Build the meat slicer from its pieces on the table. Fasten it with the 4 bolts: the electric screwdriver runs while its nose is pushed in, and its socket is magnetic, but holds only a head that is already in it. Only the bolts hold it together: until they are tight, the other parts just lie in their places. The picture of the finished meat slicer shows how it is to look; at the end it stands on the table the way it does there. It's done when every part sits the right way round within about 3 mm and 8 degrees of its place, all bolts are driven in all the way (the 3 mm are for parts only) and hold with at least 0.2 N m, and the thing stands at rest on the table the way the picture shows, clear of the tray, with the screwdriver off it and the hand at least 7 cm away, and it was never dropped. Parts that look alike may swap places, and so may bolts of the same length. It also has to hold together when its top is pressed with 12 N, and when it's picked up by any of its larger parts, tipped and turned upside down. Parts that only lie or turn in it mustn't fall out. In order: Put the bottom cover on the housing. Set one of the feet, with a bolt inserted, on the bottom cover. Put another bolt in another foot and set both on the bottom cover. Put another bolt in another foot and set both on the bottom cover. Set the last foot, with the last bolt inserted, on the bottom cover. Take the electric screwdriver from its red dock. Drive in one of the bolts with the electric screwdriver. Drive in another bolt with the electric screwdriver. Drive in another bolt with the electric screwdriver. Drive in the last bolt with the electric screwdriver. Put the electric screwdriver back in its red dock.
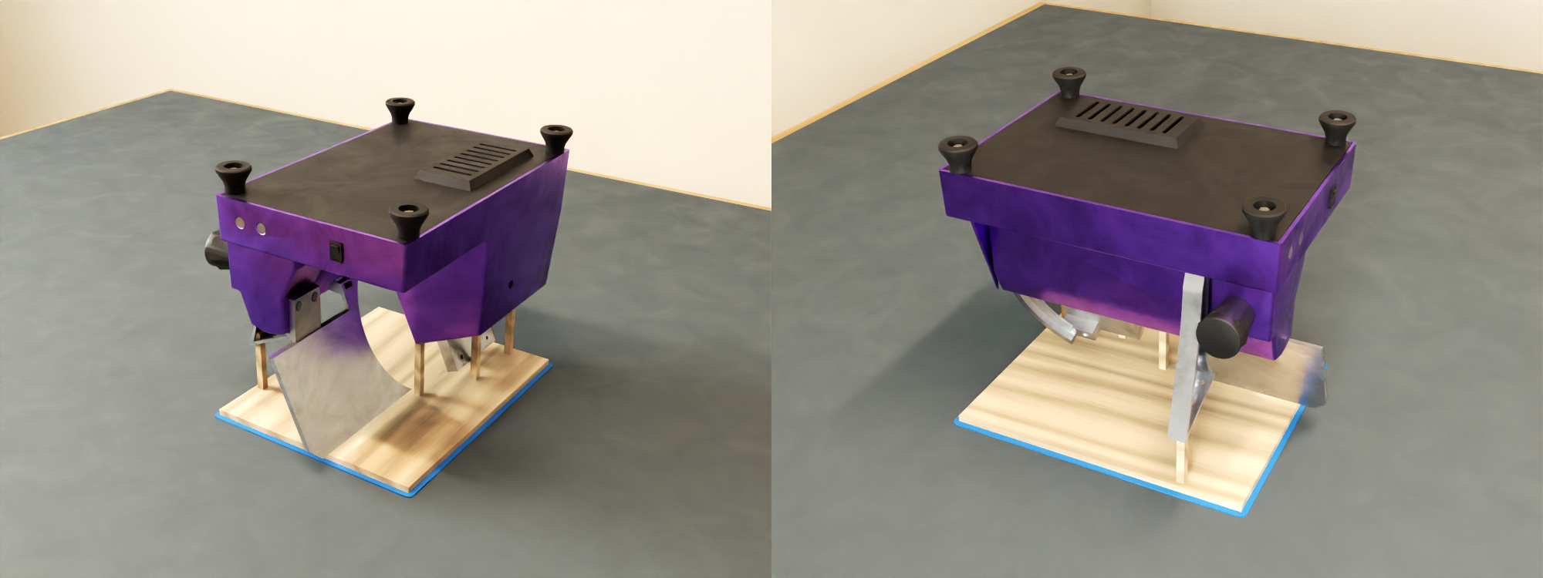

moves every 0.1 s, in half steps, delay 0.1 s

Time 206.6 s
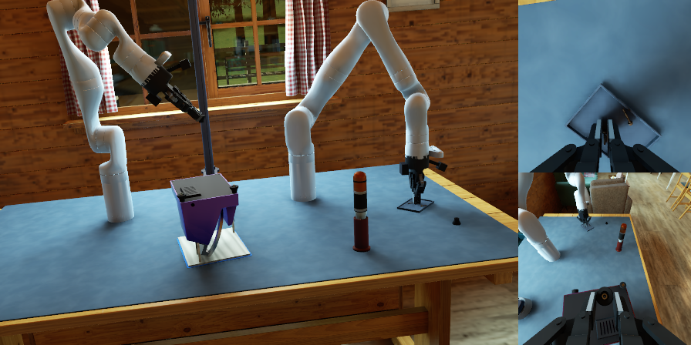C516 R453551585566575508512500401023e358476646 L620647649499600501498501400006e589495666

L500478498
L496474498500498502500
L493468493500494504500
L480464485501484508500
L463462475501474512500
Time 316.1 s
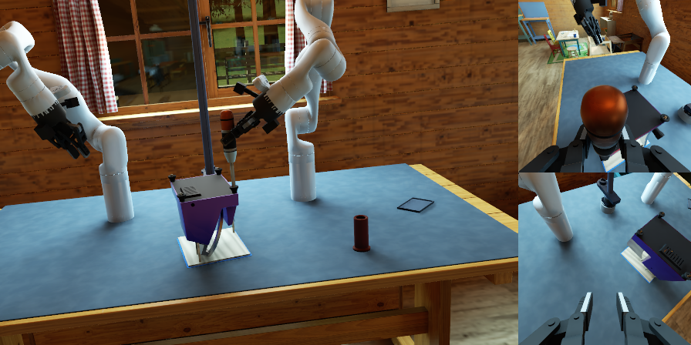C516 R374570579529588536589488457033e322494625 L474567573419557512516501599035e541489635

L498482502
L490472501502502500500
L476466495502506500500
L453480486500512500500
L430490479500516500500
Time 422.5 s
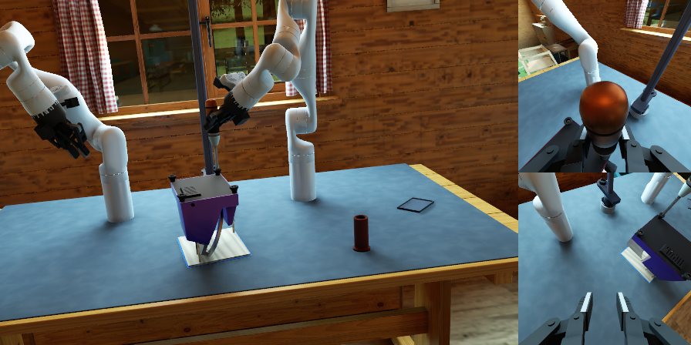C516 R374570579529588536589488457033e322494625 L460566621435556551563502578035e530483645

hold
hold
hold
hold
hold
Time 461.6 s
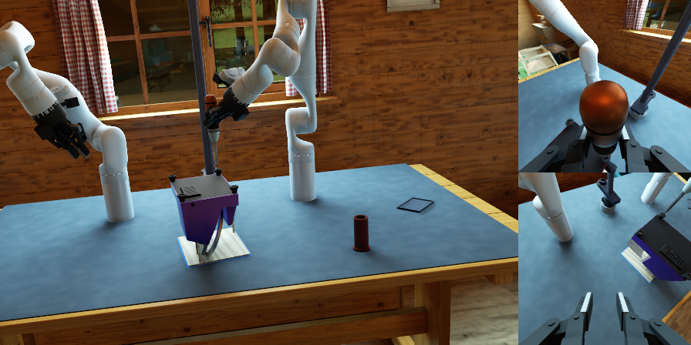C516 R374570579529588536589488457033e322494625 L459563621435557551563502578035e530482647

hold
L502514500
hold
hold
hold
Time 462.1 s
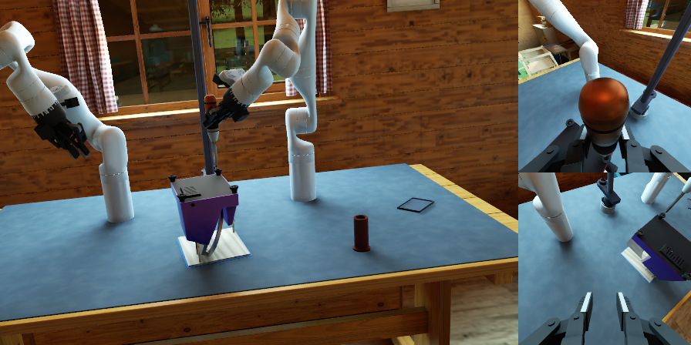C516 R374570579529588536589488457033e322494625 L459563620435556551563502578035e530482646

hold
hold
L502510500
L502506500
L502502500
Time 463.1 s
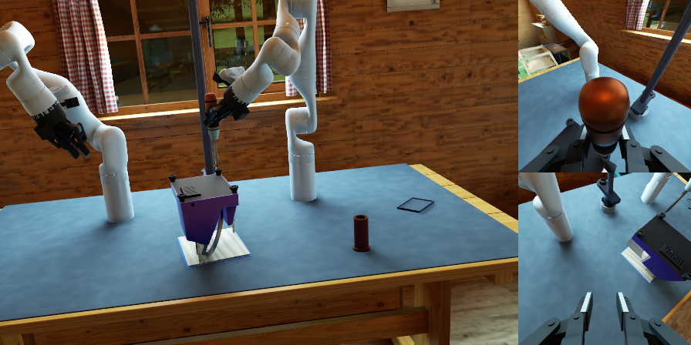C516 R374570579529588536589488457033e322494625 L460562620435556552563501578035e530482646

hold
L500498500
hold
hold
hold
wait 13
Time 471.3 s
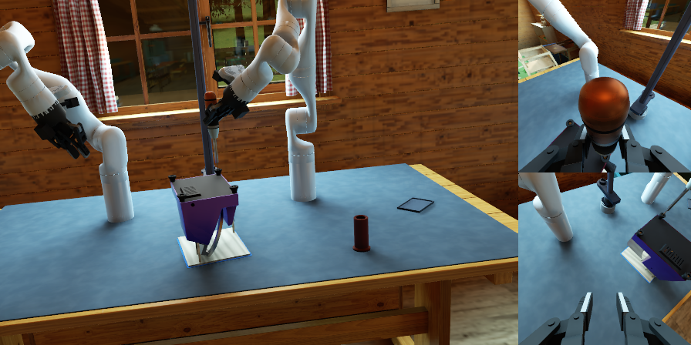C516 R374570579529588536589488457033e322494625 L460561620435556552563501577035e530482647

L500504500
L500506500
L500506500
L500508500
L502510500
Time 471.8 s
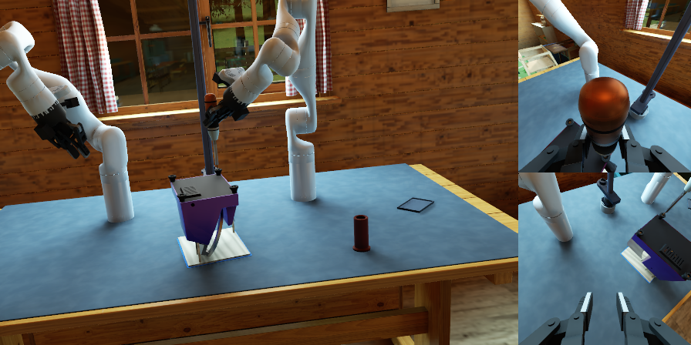C516 R374570579529588536589488457033e322494625 L460562620435556552563501577035e530482646

L502514500
L502516498
L502518498
L502518498
L502518498
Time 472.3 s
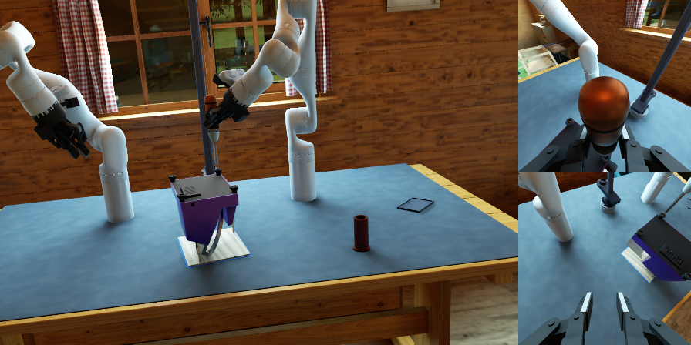C516 R374570579529588536589488457033e322494625 L460564620435556552563502577035e530482646

hold
L502516500
hold
hold
hold
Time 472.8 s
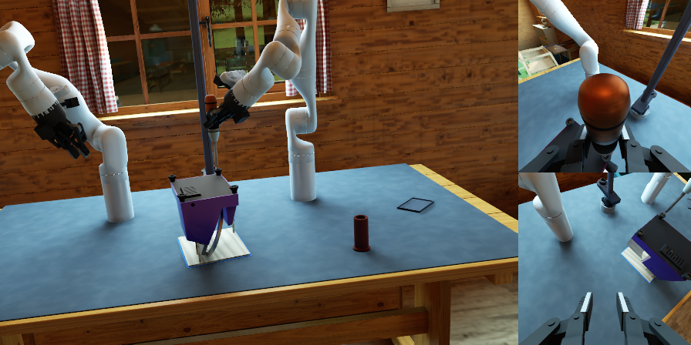C516 R374570579529588536589488457033e322494625 L460564620434556551563503578035e531483645

hold
hold
hold
L502508500
L502502502
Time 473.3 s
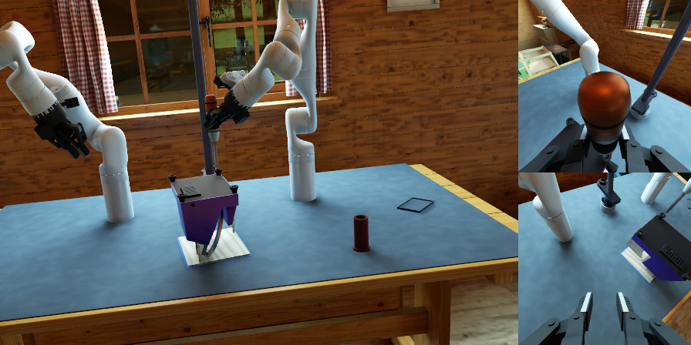C516 R374570579529588536589488457033e322494625 L460564620435556551563502578035e531482645

L502494502
L502490502
L502490500
L500488500
hold
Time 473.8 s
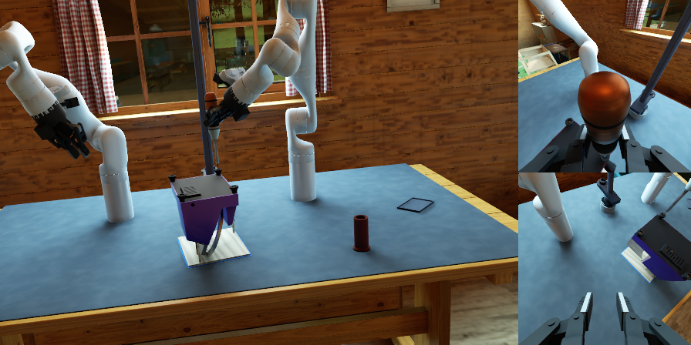C516 R374570579529588536589488457033e322494625 L460562620435556552563501578035e530482646

hold
hold
hold
hold
hold
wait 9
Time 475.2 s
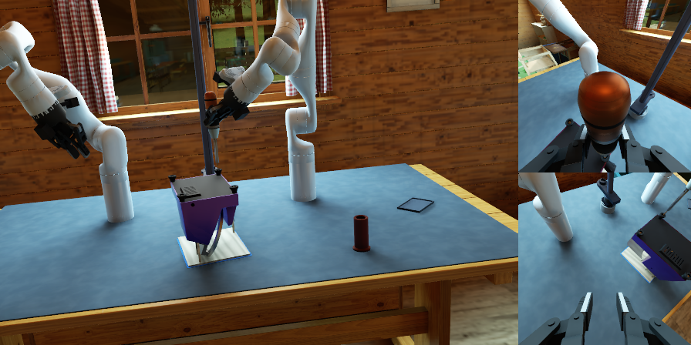C516 R374570579529588536589488457033e322494625 L460562620435556552563501577035e530482646

hold
hold
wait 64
L500500500
hold
L500502500
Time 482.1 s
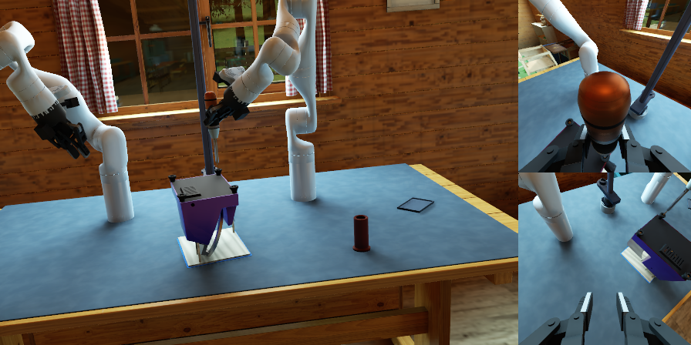C516 R374570579529588536589488457033e322494625 L460562620435556552563501577035e530482646

L500502500
L500504502
L500506502
L500508500
L500508498
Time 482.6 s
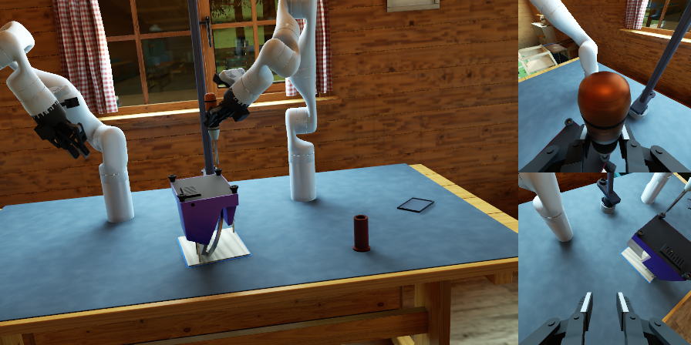C516 R374570579529588536589488457033e322494625 L460564621435556552563501577035e530482646

L500510498
L500510500
L500510500
L500506500
L502504500
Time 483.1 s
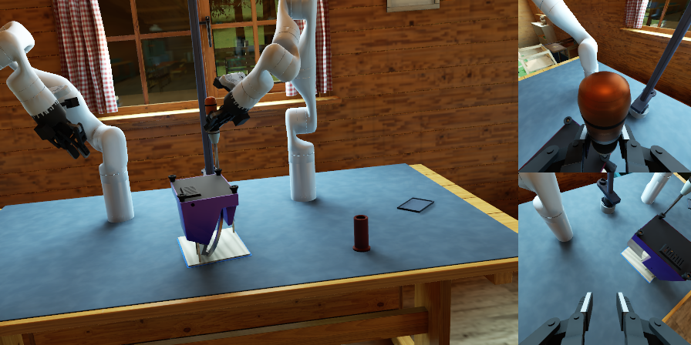C516 R374570579529588536589488457033e322494625 L460566620435556552563501577035e530483644

hold
hold
hold
hold
hold
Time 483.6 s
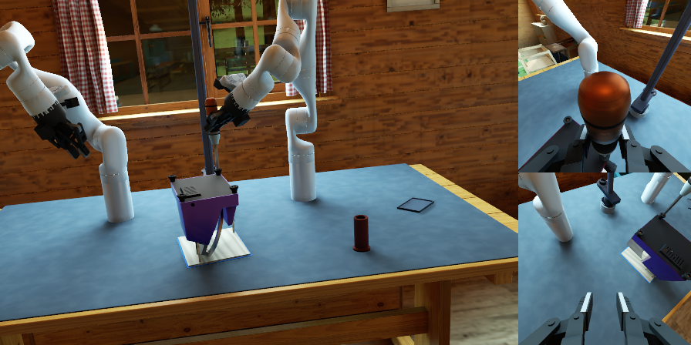C516 R374570579529588536589488457033e322494625 L460567621435556552563502577035e530483644

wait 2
L500502498
L500506498
L500508500
L500508500
hold
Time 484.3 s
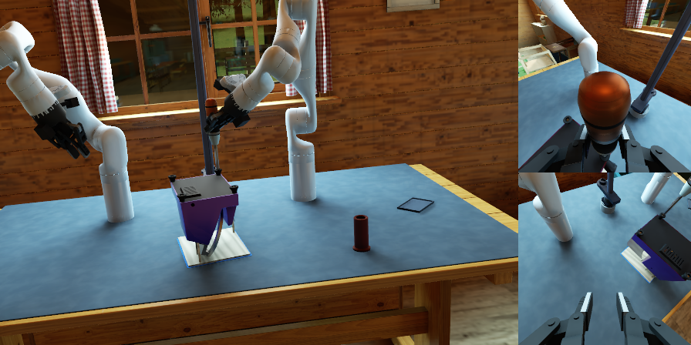C516 R374570579529588536589488457033e322494625 L460567620435556552563501577035e530483644

L500508500
hold
L500510500
hold
L500510500
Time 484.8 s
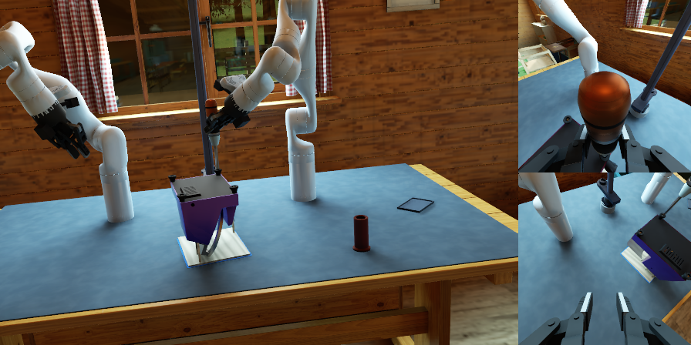C516 R374570579529588536589488457033e322494625 L460568620435556552563502577035e530483644

hold
hold
L502512500
hold
L502510500
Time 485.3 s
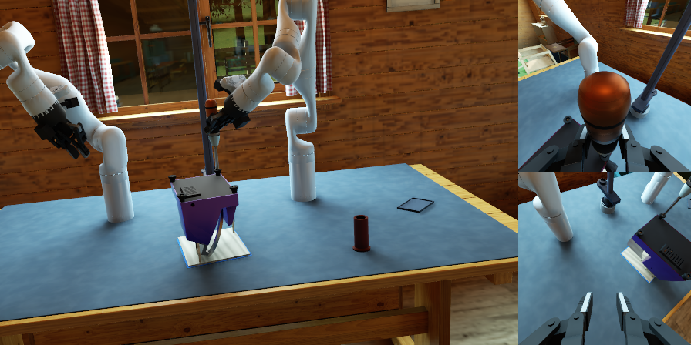C516 R374570579529588536589488457033e322494625 L460568620435556552563502577035e530483644

hold
hold
hold
hold
hold
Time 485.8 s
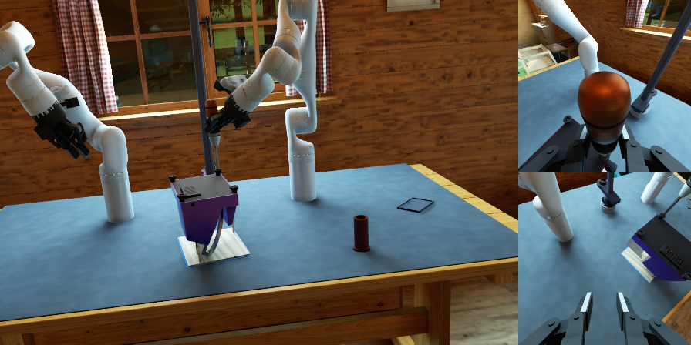C516 R374570579529588536589488457033e322494625 L460568620435556552563502578035e530483644

L500512500
hold
hold
hold
L500510500
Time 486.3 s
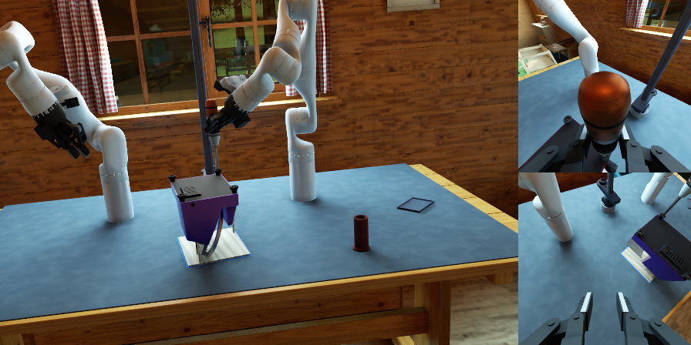C516 R374570579529588536589488457033e322494625 L460568620435556552563502578035e530483644

hold
hold
L502512500
hold
hold
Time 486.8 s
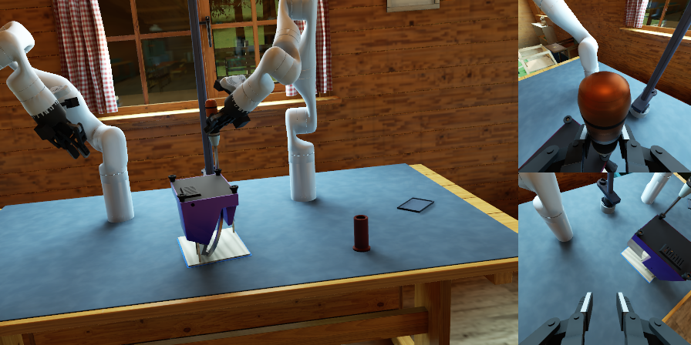C516 R374570579529588536589488457033e322494625 L460568620435556552563502577035e530483644

L500510500
hold
hold
hold
hold
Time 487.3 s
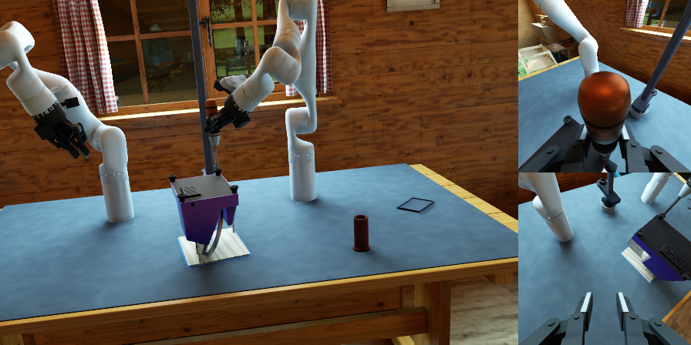C516 R374570579529588536589488457033e322494625 L460568620435556552563502578035e530483644

hold
hold
hold
hold
hold
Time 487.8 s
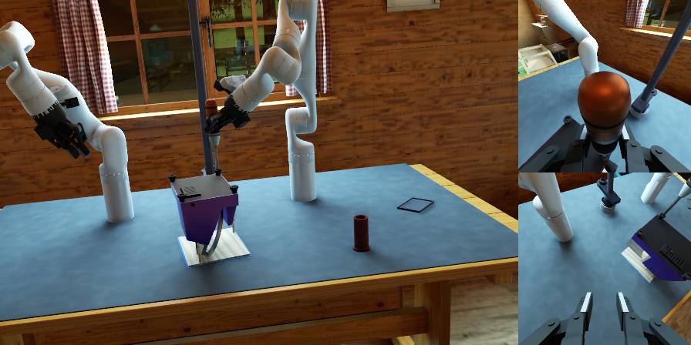C516 R374570579529588536589488457033e322494625 L460568620435556552563502578035e530483644

hold
hold
hold
hold
hold
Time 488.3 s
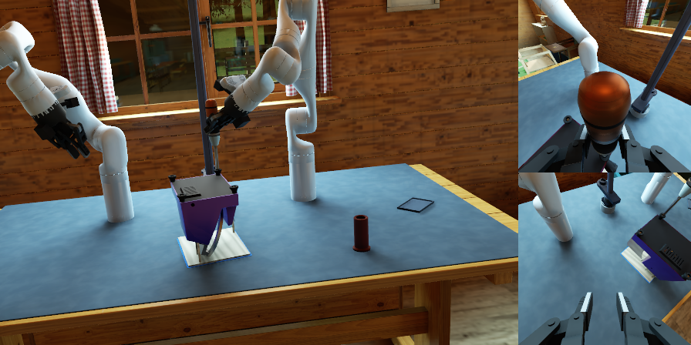C516 R374570579529588536589488457033e322494625 L460568620435556552563502578035e530483644

hold
hold
hold
hold
hold
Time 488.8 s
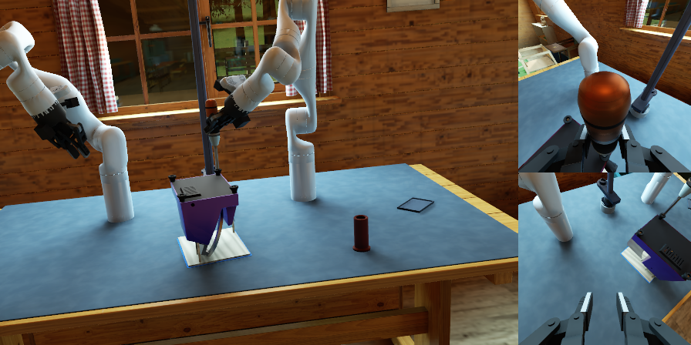C516 R374570579529588536589488457033e322494625 L460568620435556552563502578035e530483644

hold
hold
hold
hold
hold
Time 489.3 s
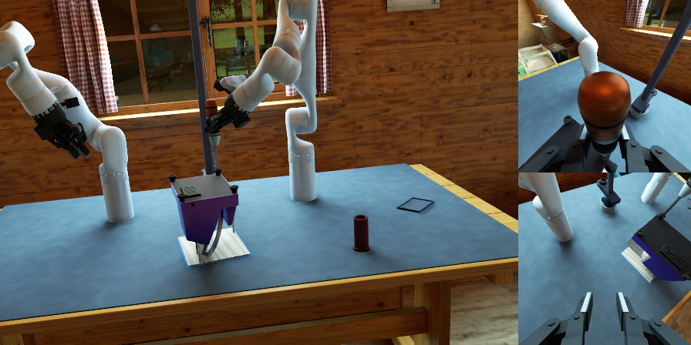C516 R374570579529588536589488457033e322494625 L460568620435556552563502578035e530483644

hold
hold
L502506500
L502500500
L502494498
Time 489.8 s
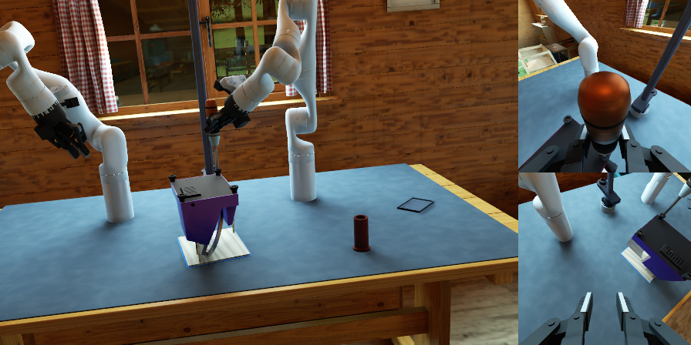C516 R374570579529588536589488457033e322494625 L460568620435556552563502577035e530483644

L502488498
L502482500
L500476502
L500478500
L500486500
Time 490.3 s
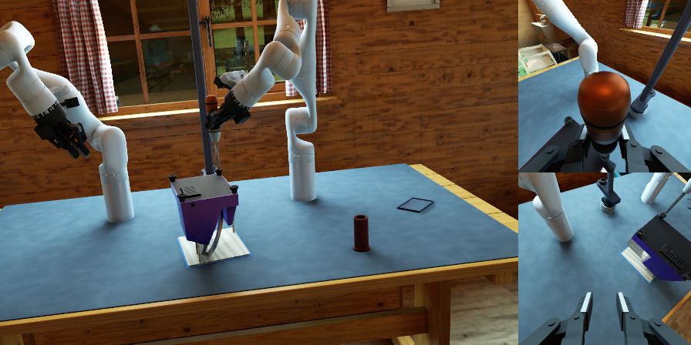C516 R374570579529588536589488457033e322494625 L460564620435556552563501578035e530482645

hold
hold
hold
hold
hold
hold
hold
hold
L500498500
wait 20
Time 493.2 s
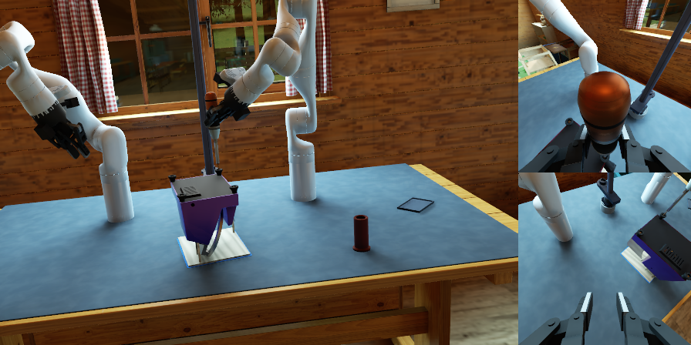C516 R374570579529588536589488457033e322494625 L460562620435556552563501577035e530482646

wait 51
L500500498
L500502498
hold
L500504500
L500506500
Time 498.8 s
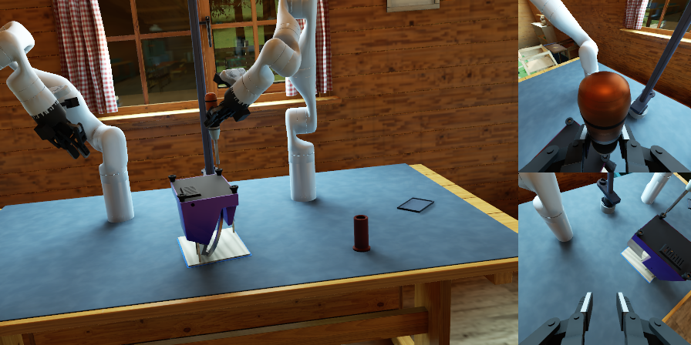C516 R374570579529588536589488457033e322494625 L460563620435556552563501577035e530482646

L500508500
L500512500
L500516500
L500518500
L500516500
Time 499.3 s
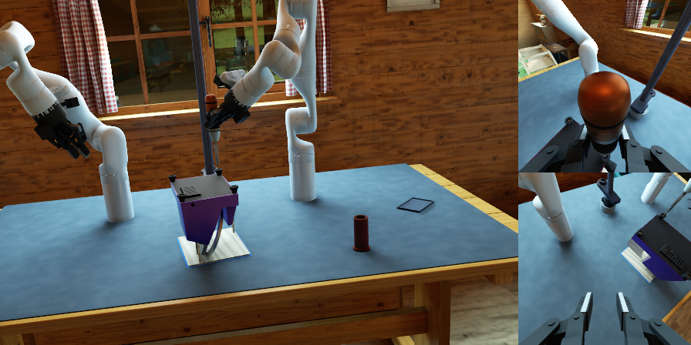C516 R374570579529588536589488457033e322494625 L460564620435556552563502577035e530483645

L500518500
L502518498
hold
hold
L502516500
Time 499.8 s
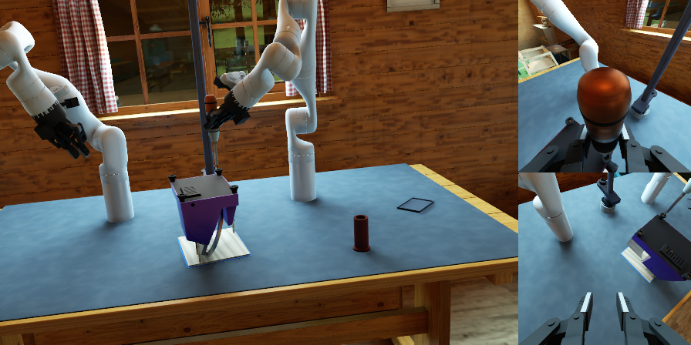C516 R374570579529588536589488457033e322494625 L460565620434555552563503578035e531483644

hold
hold
hold
hold
L502510500
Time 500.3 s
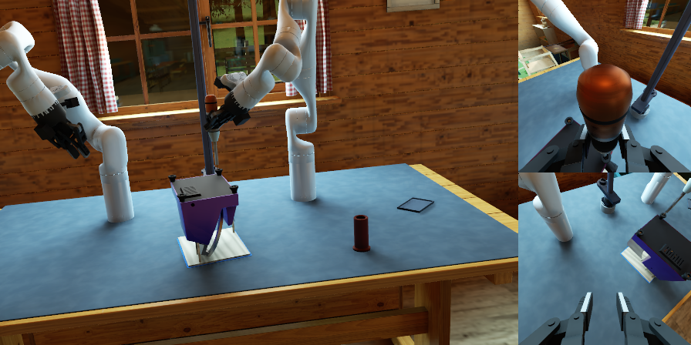C516 R374570579529588536589488457033e322494625 L460565620435555552563502578035e531483644

L502506500
L502500498
L502492500
L502488500
L502488500
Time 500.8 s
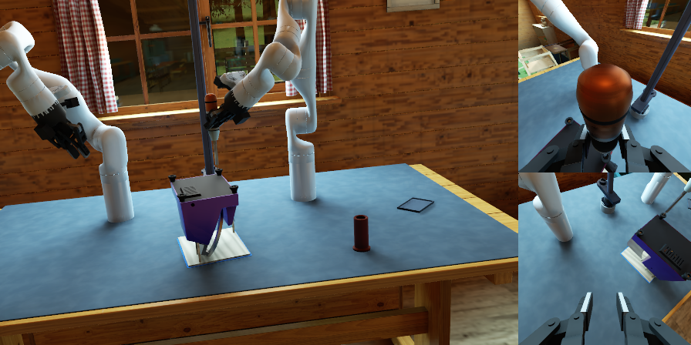C516 R374570579529588536589488457033e322494625 L460565620435556552563501578035e530482645

L500488498
hold
hold
hold
hold
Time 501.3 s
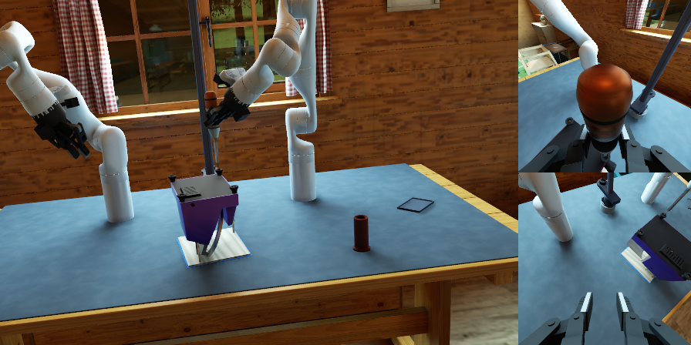C516 R374570579529588536589488457033e322494625 L460563620435556552563501577035e530482646

hold
hold
hold
hold
hold
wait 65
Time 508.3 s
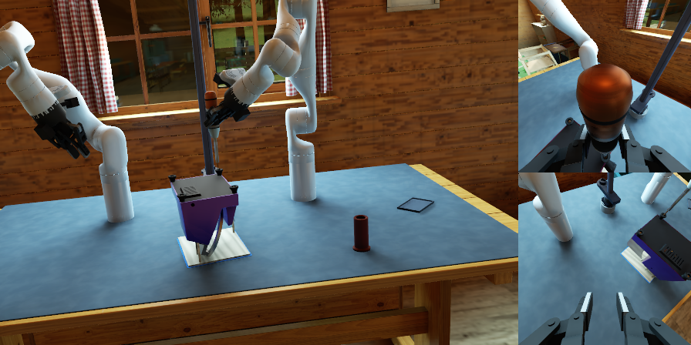C516 R374570579529588536589488457033e322494625 L460563620435556552563501577035e530482646

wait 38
L502500502
hold
L502502500
L502504500
L502504500
L502502498
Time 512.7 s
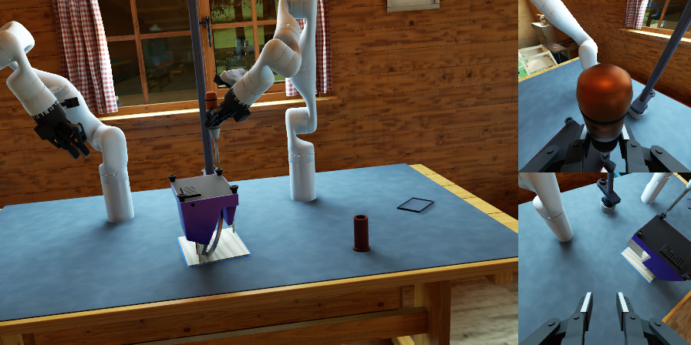C516 R374570579529588536589488457033e322494625 L460564620436556552563501577035e531482646

L500500498
hold
hold
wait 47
L502500500
hold
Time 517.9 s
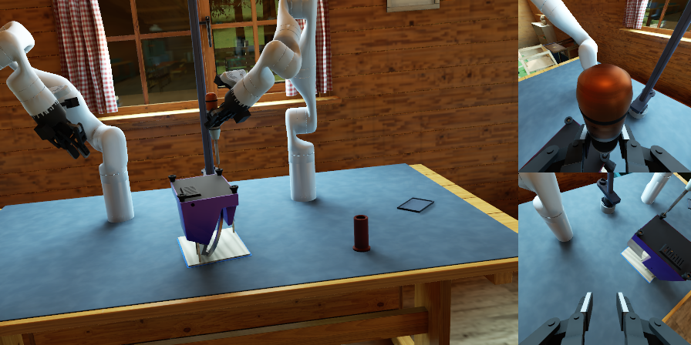C516 R374570579529588536589488457033e322494625 L460564620435556552563501577035e530482645

L500502500
L500502498
L500504500
L500504500
L500504500
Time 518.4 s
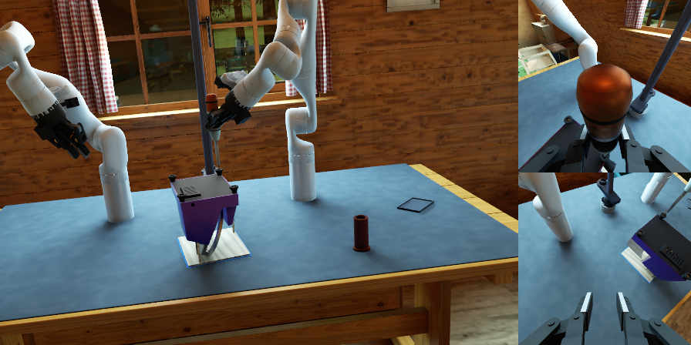C516 R374570579529588536589488457033e322494625 L461565620435556552563501577035e531483645

hold
hold
hold
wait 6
L500500500
L498502500
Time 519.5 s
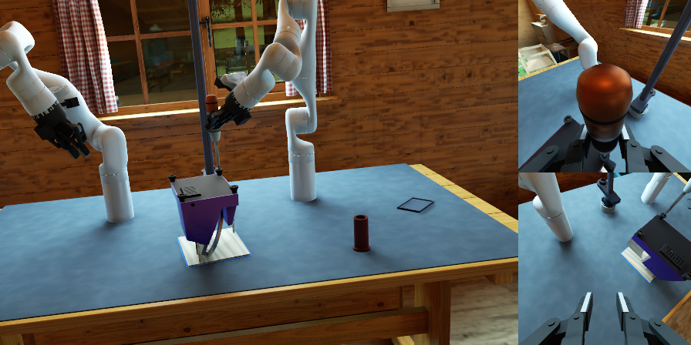C516 R374570579529588536589488457033e322494625 L461566620435556552563501577035e531483645

L500506500
L500506500
L500504500
L500502502
hold
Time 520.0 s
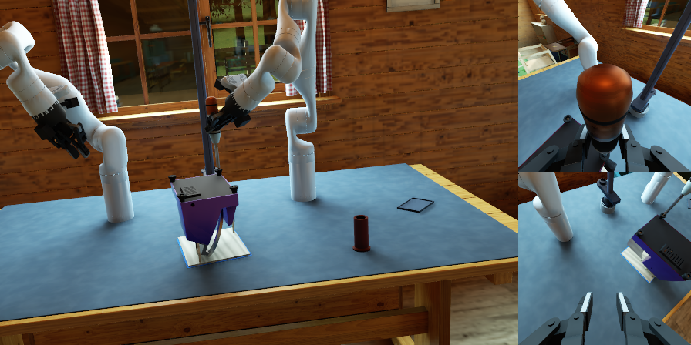C516 R374570579529588536589488457033e322494625 L460567620435556552563501577035e530483644

L502500502
L502498502
L500498504
hold
L500498504
